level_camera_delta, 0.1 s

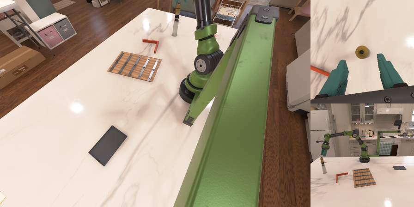R 171 293 958, -13 91 39, 95 0 31, 56. Camera 530, 0 87 50, 100 0 0

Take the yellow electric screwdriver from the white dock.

R498517511500500500500
